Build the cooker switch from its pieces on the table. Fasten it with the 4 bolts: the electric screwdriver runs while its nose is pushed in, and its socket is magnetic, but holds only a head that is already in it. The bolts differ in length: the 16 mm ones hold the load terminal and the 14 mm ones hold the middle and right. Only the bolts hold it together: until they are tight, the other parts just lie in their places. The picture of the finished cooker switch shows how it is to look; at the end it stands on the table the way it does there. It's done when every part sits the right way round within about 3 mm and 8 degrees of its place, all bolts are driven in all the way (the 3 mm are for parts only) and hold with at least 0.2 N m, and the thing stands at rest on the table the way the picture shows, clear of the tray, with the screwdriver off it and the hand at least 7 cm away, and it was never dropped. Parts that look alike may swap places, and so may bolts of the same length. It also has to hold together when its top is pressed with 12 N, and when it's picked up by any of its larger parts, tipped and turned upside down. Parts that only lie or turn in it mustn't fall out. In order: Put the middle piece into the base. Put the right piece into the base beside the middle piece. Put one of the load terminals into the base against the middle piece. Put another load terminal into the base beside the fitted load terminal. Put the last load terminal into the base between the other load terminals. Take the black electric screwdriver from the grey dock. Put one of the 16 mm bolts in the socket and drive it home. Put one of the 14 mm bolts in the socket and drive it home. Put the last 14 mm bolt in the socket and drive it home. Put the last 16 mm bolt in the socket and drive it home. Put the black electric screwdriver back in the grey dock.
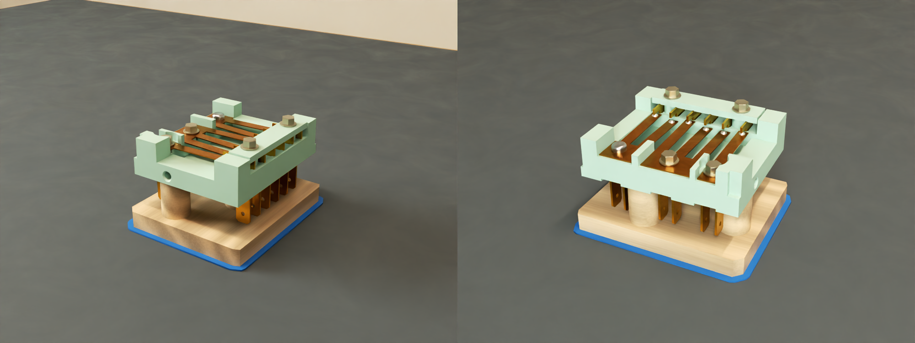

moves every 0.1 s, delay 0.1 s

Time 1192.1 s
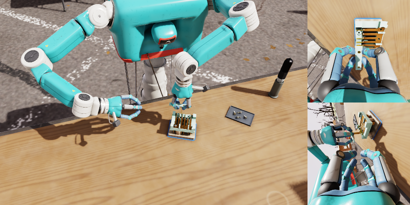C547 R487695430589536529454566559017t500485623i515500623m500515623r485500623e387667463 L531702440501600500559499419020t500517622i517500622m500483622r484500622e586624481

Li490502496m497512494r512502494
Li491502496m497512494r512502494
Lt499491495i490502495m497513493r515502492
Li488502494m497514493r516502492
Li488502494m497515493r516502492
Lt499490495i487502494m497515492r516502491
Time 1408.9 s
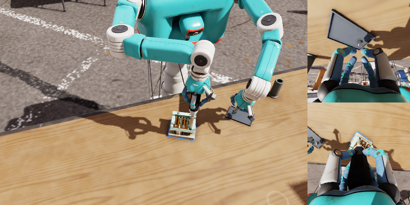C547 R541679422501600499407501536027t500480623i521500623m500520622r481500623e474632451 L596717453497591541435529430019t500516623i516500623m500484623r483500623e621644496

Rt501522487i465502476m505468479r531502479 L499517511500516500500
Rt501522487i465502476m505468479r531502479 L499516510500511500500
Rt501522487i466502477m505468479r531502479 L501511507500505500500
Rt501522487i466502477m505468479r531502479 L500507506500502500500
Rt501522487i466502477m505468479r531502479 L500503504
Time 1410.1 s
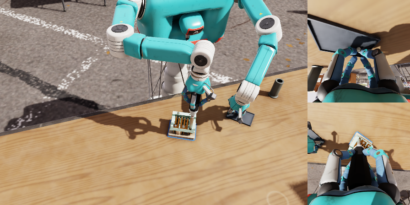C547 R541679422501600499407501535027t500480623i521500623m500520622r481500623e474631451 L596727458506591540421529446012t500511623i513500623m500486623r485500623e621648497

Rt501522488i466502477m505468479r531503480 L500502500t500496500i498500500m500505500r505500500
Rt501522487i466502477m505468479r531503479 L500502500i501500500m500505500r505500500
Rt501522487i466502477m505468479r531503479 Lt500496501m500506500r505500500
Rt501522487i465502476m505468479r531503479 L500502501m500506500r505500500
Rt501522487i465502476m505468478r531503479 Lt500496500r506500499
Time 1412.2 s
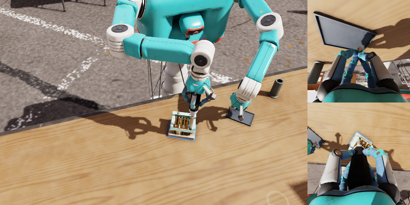C547 R541679422501600499407501536027t500480623i521500623m500520622r481500623e474631451 L596721457506591540421529446000t500504623i509500623m500495624r493500624e621644496

Rt501522487i466502477m505468479r531503479 Lt500482488i475500482m500527479r527500480
Rt501522487i466502477m505468479r531503479 Lt500481487i474500481m500528478r528500479
Rt501522487i465502476m505468479r531503479 Lt500481486i474500480m500529476r529500477
Rt501522487i465502476m505468479r531503479 Lt500480485i473500479m500530475r530500476
Rt501522488i466502477m505468479r531503480 L500498501t500479485i472500478m500530474r531500475
Rt501522487i466502477m505468479r531503479 Lt500478484i471500477m500531473r532500474
Rt501522487i466502477m505468479r531503479 Lt500478483i470500475m500532471r532500472
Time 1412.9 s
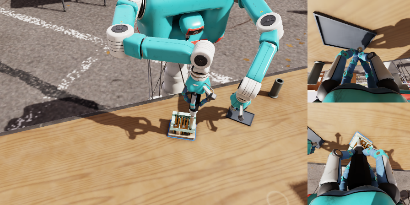C547 R541679422501600499407501536027t500480623i521500623m500520622r481500623e474631451 L596721457506591540421529446000t500504623i508500623m500496623r493500623e621644496

Rt501522487i465502476m505468479r531503479 Lt500477482i469500474m500533470r533500471
Rt501522487i465502476m505468479r531503479
Rt501522488i466502477m505468479r531503480
Rt501522487i466502477m505468479r531503479
Rt501522487i466502477m505468479r531503479
Rt501522487i465502476m505468479r531503479
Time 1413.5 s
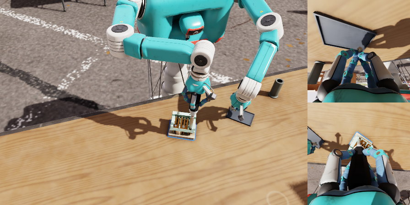C547 R541679422501600499407501536027t500480623i521500623m500520622r481500623e474631451 L596721457506591540421529446000t500504623i508500623m500496623r493500623e621644497

Rt501522487i465502476m505468479r531503479
Rt501522488i466502477m505468479r531503480
Rt501522487i466503477m505468479r531503479
Rt501522487i466502477m505468479r531503479
Rt501522487i465502476m505468479r531503479
Rt501522487i465502476m505468478r531503479
Rt501522488i466503477m505468479r531503480
Rt501522487i466503477m505468479r531503479
Rt501522487i466503477m505468479r531503479
Rt501522487i465502476m505468479r531503479
Rt501522487i465502476m505468478r531503479
Rt501522488i466503477m505468479r531503480
Rt501522487i466503477m505468479r531503479
Rt501522487i466503477m505468479r531503479 L500500501
Rt501522487i465503476m505468479r531503479 L500502501
Rt501522487i465503476m505468478r531503479 L500504502
Rt501522488i466503477m505468479r531503480 L500505501
Rt501522487i466503477m505468479r531503479 L500507501
Rt501522487i466503477m505468479r531503479 L500507501
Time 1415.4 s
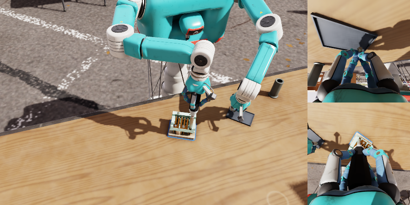C547 R541679422501600499407501536027t500480623i521500623m500520622r481500623e474631451 L596723457506591540421529446000t500504623i508500623m500496623r493500623e621646497

Rt501522487i465503476m505468479r531503479 L500505502
Rt501522487i465503476m505468478r531503479 L500502501
Rt501522488i466503477m505468479r531503480 L500500501
Rt501522487i466503477m505468479r531503479 L500499501
Rt501522487i466503477m505468479r531503479
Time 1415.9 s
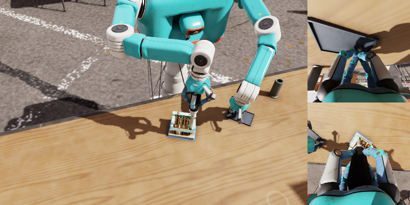C547 R541679422501600499407501536027t500480623i521500623m500520622r481500623e474631451 L596726457506591540421529446000t500504623i508500623m500496623r493500623e620648497

Rt501522487i465503476m505468479r531503479
Rt501522487i465503476m505468478r531503479
Rt501522488i466503477m505468479r531503480
Rt501522487i466503477m505468479r531503479
Rt501522487i466503477m505468479r531503479
Rt501522487i465503476m505468479r531503479
Rt501522487i465503476m505468478r531503479
Rt501522488i466503477m505468479r531503480
Rt501522487i466503477m505468479r531503479
Rt501522487i466503477m505468479r531503479
Rt501522487i465503476m505468479r531503479
Rt501522487i465503476m505468478r531503479
Rt501522488i466503477m505468479r531503480
Rt501522487i466503477m505468479r531503479
Rt501522487i466503477m505468479r531503479
Rt501522487i465503476m505468479r531503479
Rt501522487i465503476m505468479r531503479
Rt501522488i466503477m505468479r531503480
Rt501522487i466503477m505468479r531503479
Rt501522488i466503477m505468479r531503480
Rt501522487i465503476m505468479r531503479
Rt501522487i465503476m505468479r531503479
Rt501522487i466503476m505468478r531503479
Rt501522487i466503477m505468479r531503479
Rt501522487i466503477m505468479r531503479
Rt501522487i466503476m505468478r531503479 Lt500482486i475500480m500527477r527500478
Rt501522487i465503476m505468479r531503479 Lt500497495i490500492m500509491r510500491
Rt501522487i466503476m505468478r531503479 Lt500510500i505500500m500492499r494500499
Rt501522487i466503477m505468479r531503479 Lt500512501i508500501m500488500r491500500
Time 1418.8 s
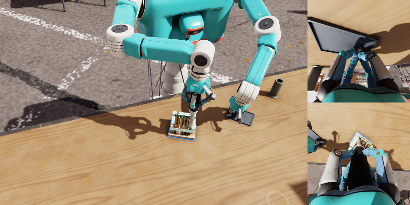C547 R541679422501600499407501536027t500480623i521500623m500520622r481500623e474631451 L596726457506591540421529446000t500505622i508500622m500496623r493500623e620648497

Rt501522487i466503477m505468479r531503479 Li509500502
Rt501522487i466503476m505468478r531503479 Li506500501
Rt501522487i465503476m505468479r531503479 Li502500500
Rt501522487i466503476m505468478r531503479
Rt501522487i466503477m505468479r531503479
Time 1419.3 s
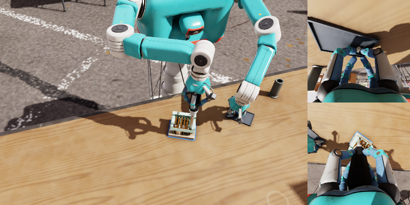C547 R541679422501600499407501536027t500480623i521500623m500520622r481500623e474631451 L596726457506591540421529446019t500516623i516500623m500484623r484500623e620648497

Rt501522487i466503477m505468479r531503479
Rt501522487i466503476m505468478r531503479 L500496500
Rt501522487i465503476m505468479r531503479 L500491498
Rt501522487i466503476m505468478r531503479 L499484495
Rt501522487i466503477m505468479r531503479 L498479493
Rt501522487i466503477m505468479r531503479 L498478493
Rt501522487i466503476m505468478r531503479 L499480495
